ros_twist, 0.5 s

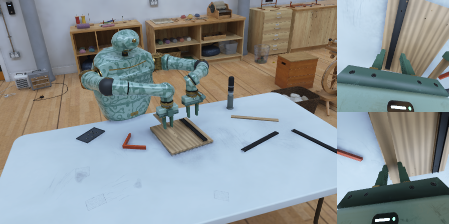R 562 -12 115, -1 0 -100, 19 98 0, 27. L 565 159 126, 0 1 -100, -19 -98 -1, 41. Base. Camera 1679 -773 893, -73 50 -46, 59 81 -5

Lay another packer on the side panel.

right_twist: {linear: {x: -0.003, y: 0.000, z: -0.060}, angular: {x: 0.01, y: -0.02, z: 0.00}}
right_gripper: {position: 0.017}
left_twist: {linear: {x: 0.000, y: 0.000, z: 0.000}, angular: {x: 0.00, y: 0.00, z: 0.00}}
left_gripper: {position: 0.041}
cmd_vel: {linear: {x: 0.000, y: 0.000}, angular: {z: 0.000}}
